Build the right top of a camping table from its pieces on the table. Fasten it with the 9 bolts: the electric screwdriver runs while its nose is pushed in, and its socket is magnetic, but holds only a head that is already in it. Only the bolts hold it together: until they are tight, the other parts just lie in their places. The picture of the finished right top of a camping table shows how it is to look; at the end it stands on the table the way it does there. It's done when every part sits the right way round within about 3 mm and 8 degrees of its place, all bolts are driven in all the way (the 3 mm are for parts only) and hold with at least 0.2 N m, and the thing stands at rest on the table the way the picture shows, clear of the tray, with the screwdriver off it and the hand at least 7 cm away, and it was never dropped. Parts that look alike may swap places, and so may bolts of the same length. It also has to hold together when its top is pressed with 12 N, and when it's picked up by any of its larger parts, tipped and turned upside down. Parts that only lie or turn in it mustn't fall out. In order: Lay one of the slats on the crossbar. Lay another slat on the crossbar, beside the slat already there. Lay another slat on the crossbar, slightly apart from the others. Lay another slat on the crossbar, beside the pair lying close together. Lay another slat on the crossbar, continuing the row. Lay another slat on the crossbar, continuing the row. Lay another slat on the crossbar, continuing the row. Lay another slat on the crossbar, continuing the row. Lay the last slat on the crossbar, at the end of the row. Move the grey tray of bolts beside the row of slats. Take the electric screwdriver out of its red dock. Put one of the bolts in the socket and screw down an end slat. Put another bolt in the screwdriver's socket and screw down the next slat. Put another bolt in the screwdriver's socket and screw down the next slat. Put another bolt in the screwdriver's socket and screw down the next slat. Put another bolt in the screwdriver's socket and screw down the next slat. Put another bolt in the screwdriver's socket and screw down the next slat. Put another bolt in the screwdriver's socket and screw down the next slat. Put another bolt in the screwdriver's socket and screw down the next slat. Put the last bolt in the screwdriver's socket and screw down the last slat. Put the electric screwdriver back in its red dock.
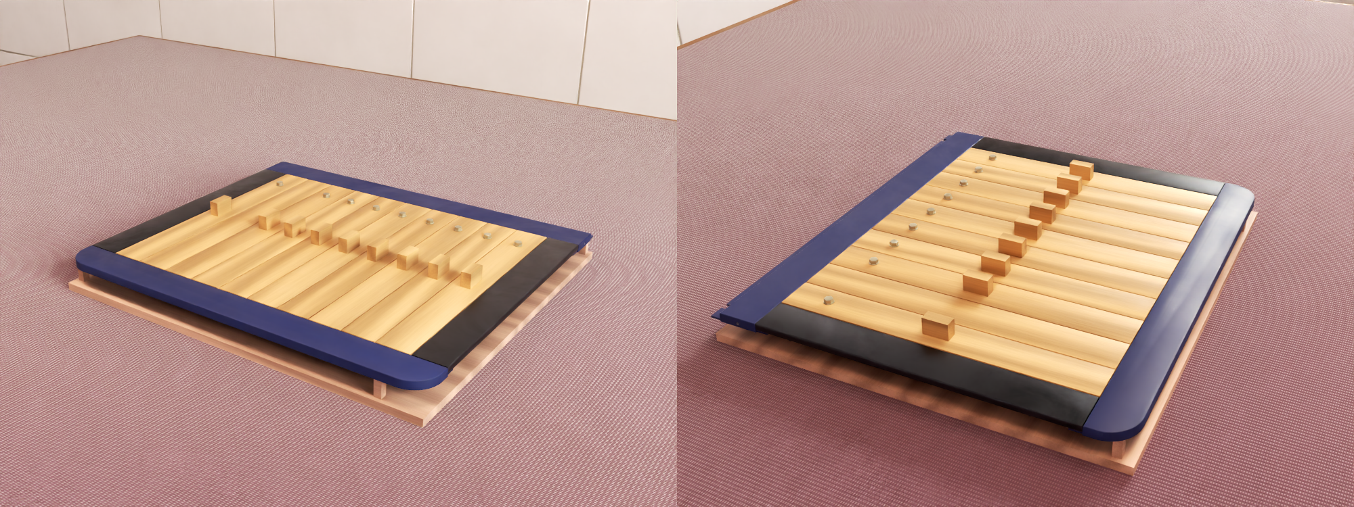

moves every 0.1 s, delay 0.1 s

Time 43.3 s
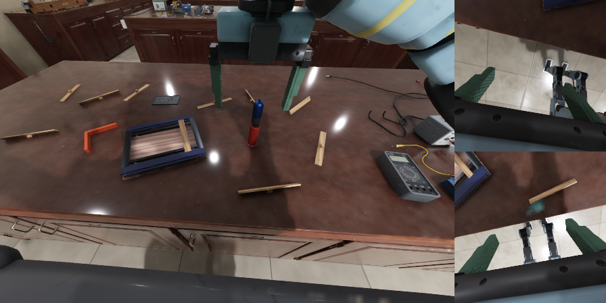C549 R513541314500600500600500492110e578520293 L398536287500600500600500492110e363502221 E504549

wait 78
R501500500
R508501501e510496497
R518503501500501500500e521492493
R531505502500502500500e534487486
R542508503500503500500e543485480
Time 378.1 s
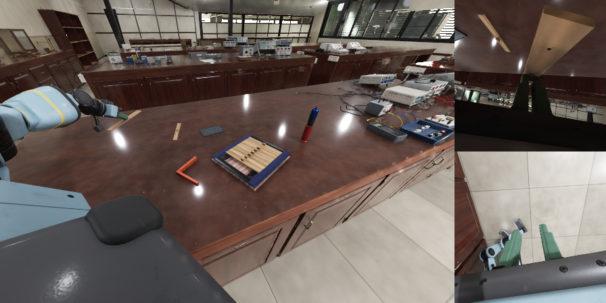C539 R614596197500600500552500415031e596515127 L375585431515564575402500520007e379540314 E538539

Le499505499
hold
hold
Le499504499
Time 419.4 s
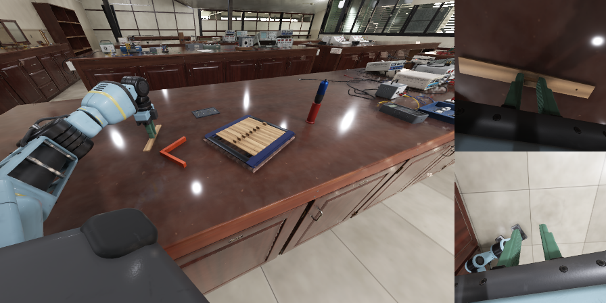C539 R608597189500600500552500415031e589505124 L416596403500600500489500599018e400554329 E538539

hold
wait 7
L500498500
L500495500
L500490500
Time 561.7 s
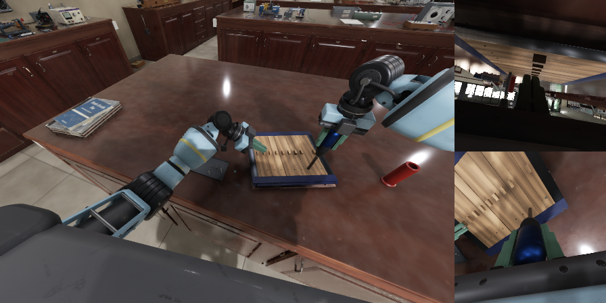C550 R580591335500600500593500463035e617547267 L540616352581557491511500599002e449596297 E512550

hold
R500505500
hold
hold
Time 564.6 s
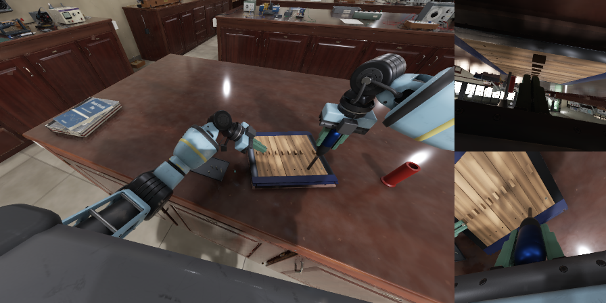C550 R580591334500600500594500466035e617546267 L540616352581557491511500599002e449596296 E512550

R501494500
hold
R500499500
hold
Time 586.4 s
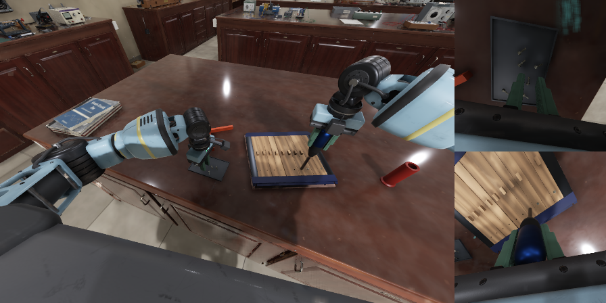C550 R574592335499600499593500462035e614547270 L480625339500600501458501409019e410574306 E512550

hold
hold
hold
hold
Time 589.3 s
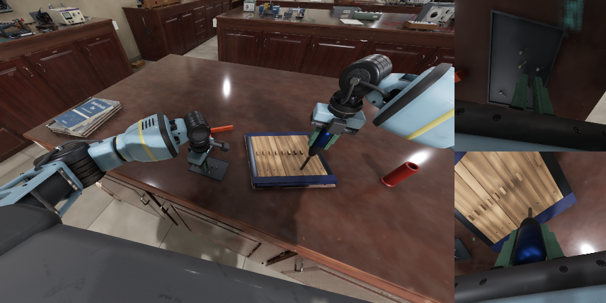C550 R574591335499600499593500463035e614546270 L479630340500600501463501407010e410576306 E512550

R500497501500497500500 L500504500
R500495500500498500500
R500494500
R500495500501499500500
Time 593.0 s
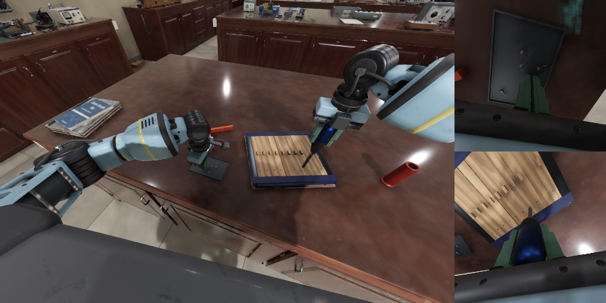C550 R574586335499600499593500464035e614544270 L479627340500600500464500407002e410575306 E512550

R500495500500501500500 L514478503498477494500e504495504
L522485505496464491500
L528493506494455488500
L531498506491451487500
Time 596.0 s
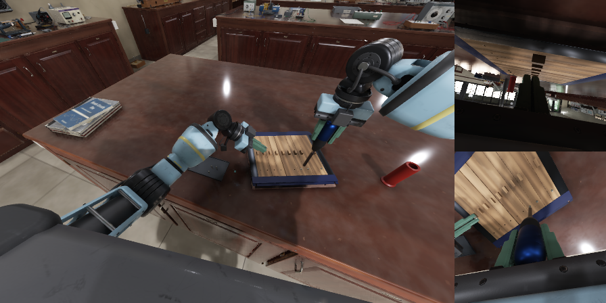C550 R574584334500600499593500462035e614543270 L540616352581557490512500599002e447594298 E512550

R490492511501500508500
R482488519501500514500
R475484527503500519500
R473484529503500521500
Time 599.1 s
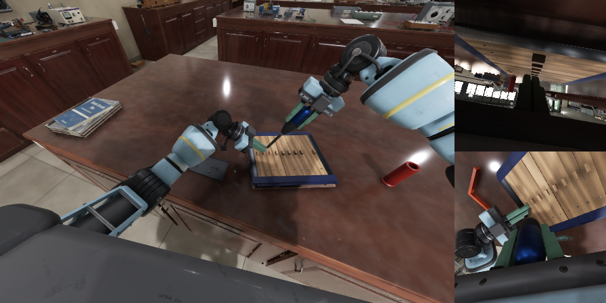C550 R555581350459591504584540464035e604548277 L540615352581557490512500599002e447594298 E512550

R497503500
R497504500
R497505500
R497506500
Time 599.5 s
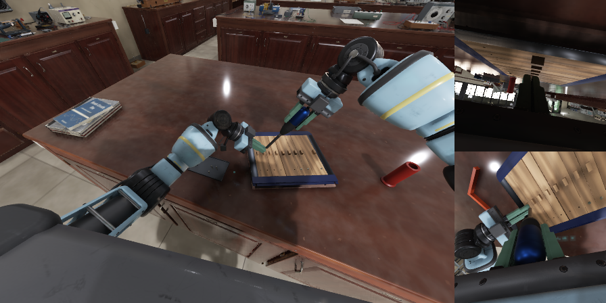C550 R555582351459591505584540464035e603549277 L539616352581558490512500599002e447594298 E512550

R497506500
R497505499
hold
R499503499
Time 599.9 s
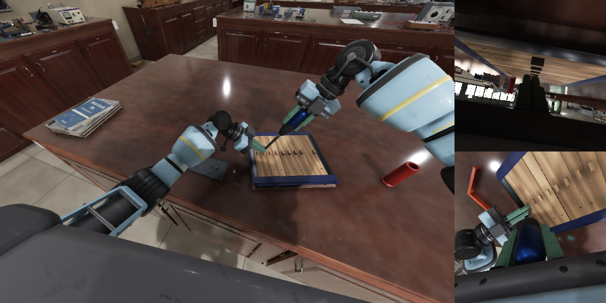C550 R554583351458591505584540464035e603550277 L539617352581558490512501599002e447594298 E512550

hold
R500502500
R500501500
R501499500
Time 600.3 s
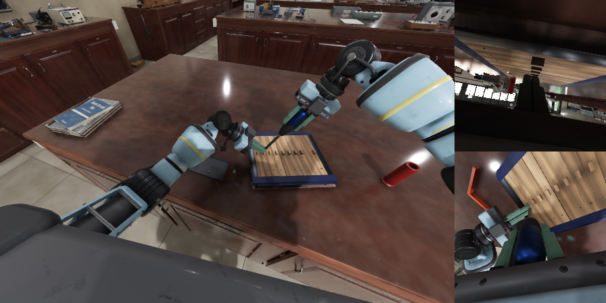C550 R554583351458591505584540464035e603550277 L539616352581558490512501599002e447594298 E512550

R501498499
R501498499
hold
R500500500
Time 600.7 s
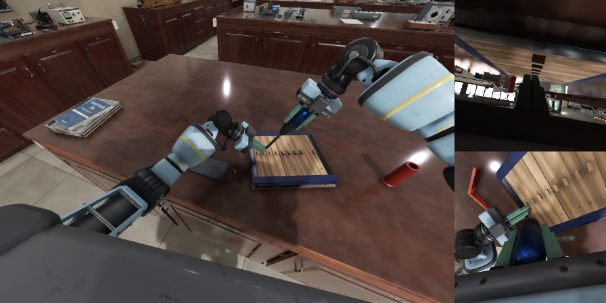C550 R554582350458591505584540464035e604549277 L540616352581558490512500599002e447594298 E512550

hold
hold
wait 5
L500500500500500499514
L500500500500500499513
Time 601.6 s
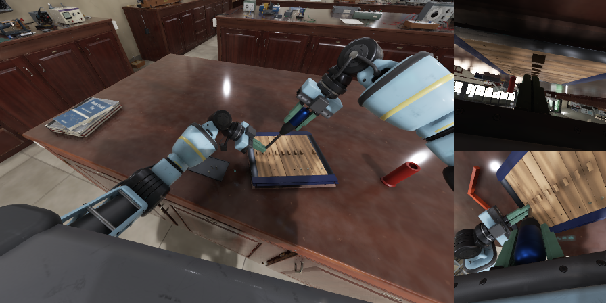C550 R555582351458591505584540464035e604549277 L540616352581558490512500599002e447594298 E512550

L500500500500500500500
hold
hold
hold
L498500500
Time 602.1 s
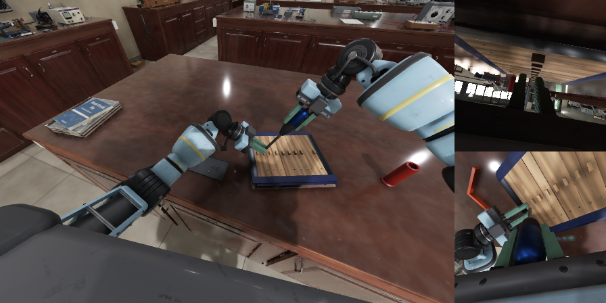C550 R554583350459591504584540464035e603549277 L540615352581557490512500599015e447594298 E512550

R501497500 L495499500
R503495499 L490497500502501500500
R506491495499500497500 L485497499508506501500
R511490490499500492500 L483497498516512503500
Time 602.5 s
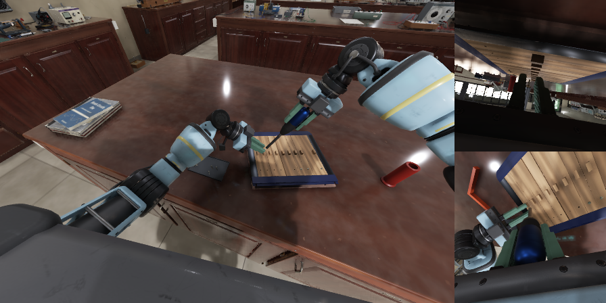C550 R555582350459591504584540464035e604549277 L537615353581557490512499599015e445595298 E512550

R517492482499500485500 L482499496527521505500
R521497475498500480500 L482501494535529506496
R521500473498500479500 L483502493537533507500
R519504476498500481500 L483502493537535507500
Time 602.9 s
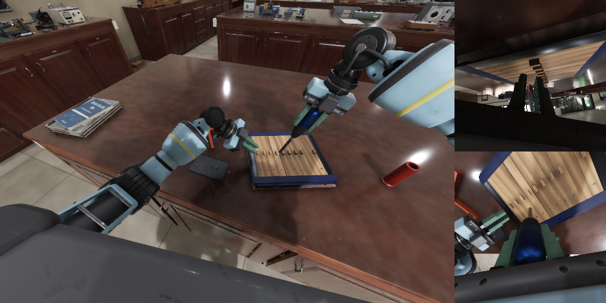C550 R562579343478598502590521463035e608544275 L530615351575566490542465584011e439594299 E512550

R513509484498500487500 L482502494536537507500e484488508
R507512491498500493500 L482503494534539508500
R502511496 L483503494532541508500
R500508499 L483503493530542508503
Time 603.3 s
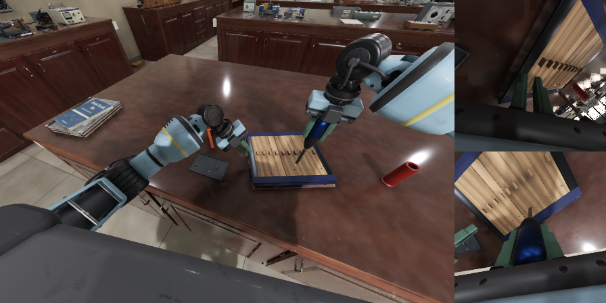C550 R568583336499600500593501463035e610543273 L522616348562578492578441522011e432589302 E512550

L482502493529543508500
L482502493527544508496
L482502494524545508500
L482502493522546509500
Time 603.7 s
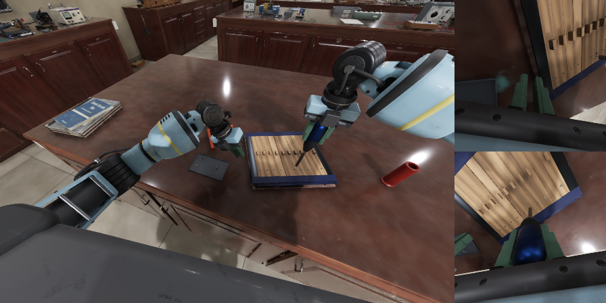C550 R568586335499600499593500463035e611544273 L514617345547588494573457446009e427585305 E512550

L482501493521546509500e491484507
L483501493518546509500
L483501494516546509500
L484502494514545509500
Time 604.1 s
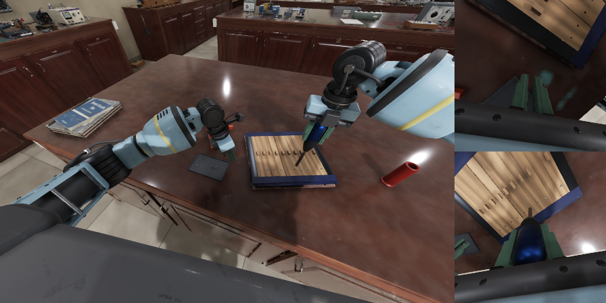C550 R568586335499600499593501463035e611544273 L507618343531595496522488403009e423579308 E512550

L484502494511544508500
L484501494509543508500
L485501495508542508500
L486501495506540509500
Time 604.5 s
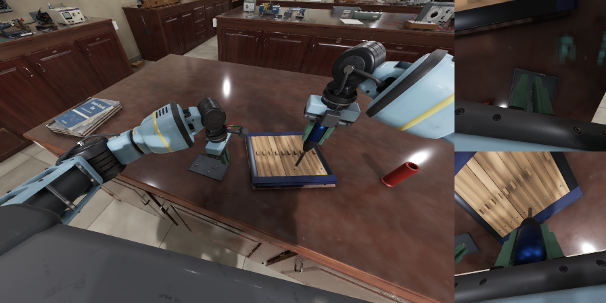C550 R568586335499600499593500463035e611544273 L499619340517599497456505410009e421574309 E512550

L486502495505538508500
L487504495504534507500e496490503
L490510496502526506500
L494514498501517504500
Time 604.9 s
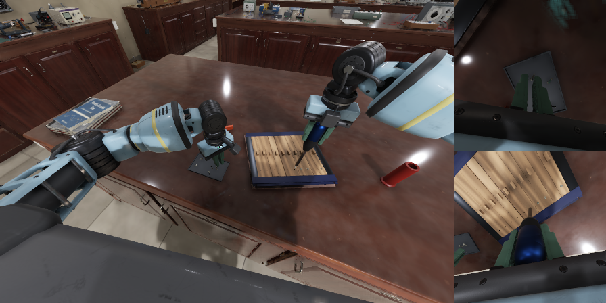C550 R568586335499600499593501463035e611544273 L493620338504600500414503449009e420570310 E512550

L498514499500508502500
L500510500
L500505500
hold
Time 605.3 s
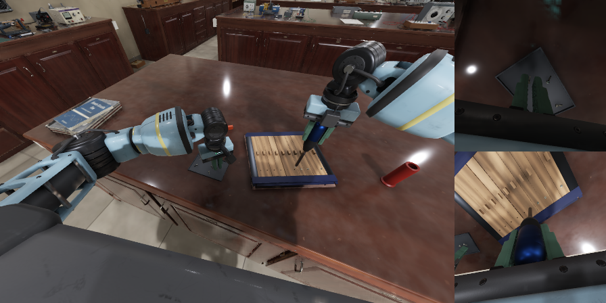C550 R568586335499600499593500463035e611544273 L492625338500600500407500463009e420571310 E512550

hold
hold
hold
hold
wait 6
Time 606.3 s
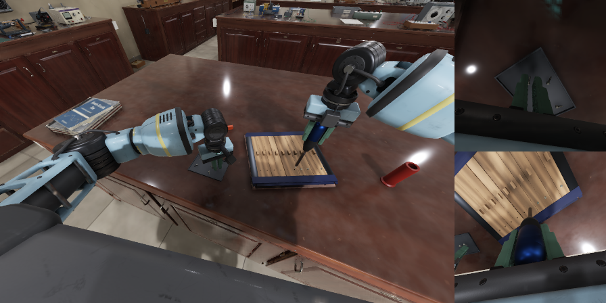C550 R568586335499600499593501463035e611544273 L492626338500600500407500463009e420571310 E512550

hold
hold
hold
hold
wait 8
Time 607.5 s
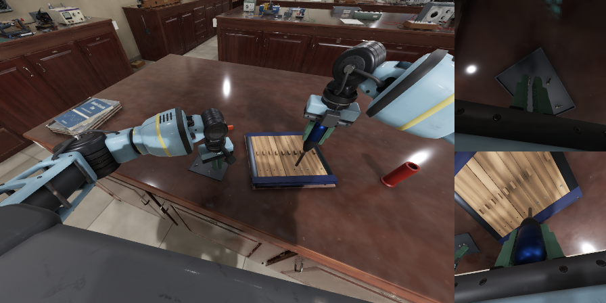C550 R568586335499600499593501463035e611544273 L492626338500600500407500463009e420571310 E512550

hold
hold
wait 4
L500502500
R500500499 L500505500500501500500
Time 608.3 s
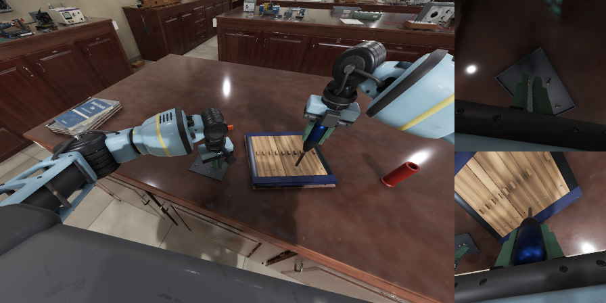C550 R568586335499600499593500463035e611544273 L492626338500600500407500463009e420571310 E512550

R500501499 L499509500500502500500
R500502498 L499510501500503499500
R500503498 L499509501
L500507500
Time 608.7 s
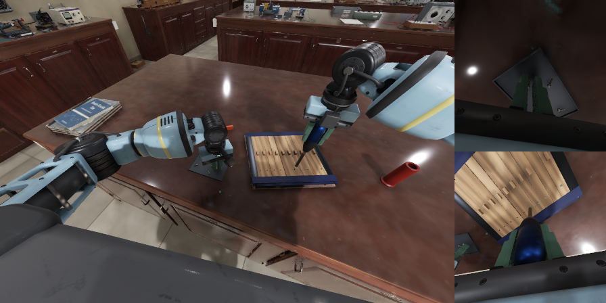C550 R568586335499600499593500463035e611544272 L492629338500600500406500465009e420573310 E512550

R501501500 L500504500
R500501500 L500502500
R500502500
R500501500 L500502500500500500497
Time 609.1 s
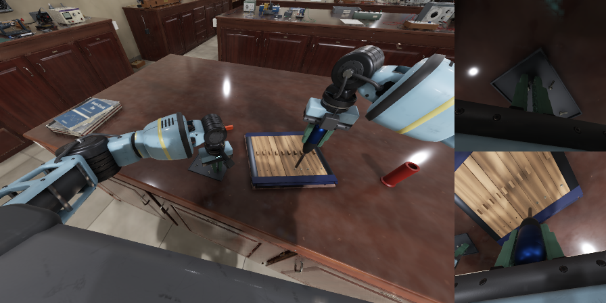C550 R568588335499600499593500463035e611545272 L492631338501600500406501466009e420574309 E512550

R500501500
R500501500 L501502500500500500497
hold
R500500500
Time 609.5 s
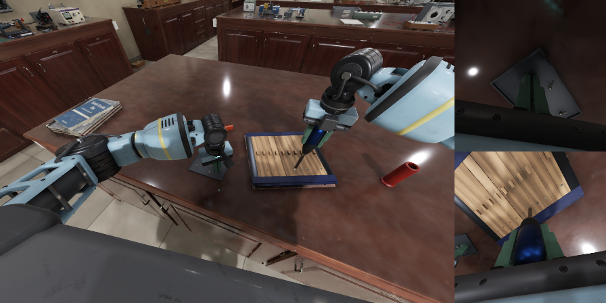C550 R568588335499600499593500463035e611545272 L492631338500600500406500466002e420574309 E512550

L500502500501500500505
hold
L500502500500500500500
hold
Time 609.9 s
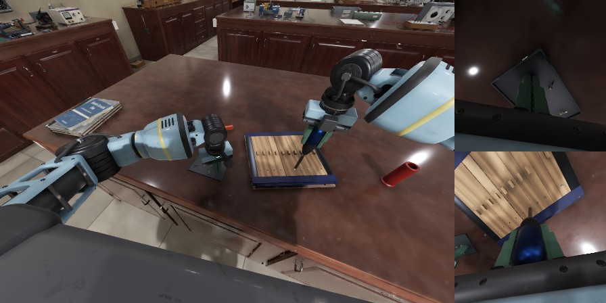C550 R568589335499600499593501463035e611546272 L492631338500600501406501466002e420574309 E512550

hold
hold
hold
hold
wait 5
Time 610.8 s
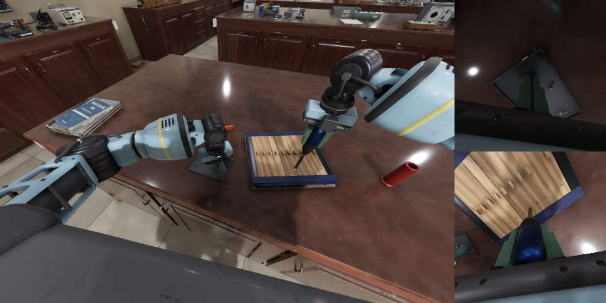C550 R568589335499600499593501463035e611546272 L492631338500600500406500466002e420574309 E512550

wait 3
L500499500
L500495500
R500500500 L500487500
L501479500500498499500
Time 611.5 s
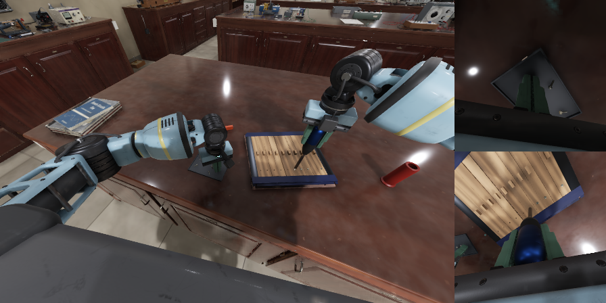C550 R568589335499600499593500463035e611545272 L492630338500600501406500466002e420573309 E512550

R500501500 L504476501499490498500
R500502500 L508479503498481496500
R500502500 L512486503497470494500
R500502499 L516493504496461492500
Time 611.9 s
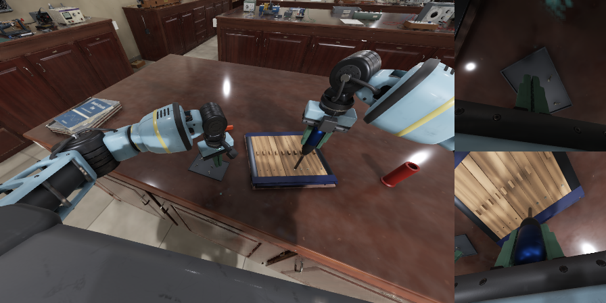C550 R568590335499600499593501463035e611546272 L493621339504600500412503452002e420571310 E512550

R500503500 L519497505494456491500e505508498
R500504500 L519499506492454491500
R500504500 L519499506490452491500
R499504500 L519499506488453491500
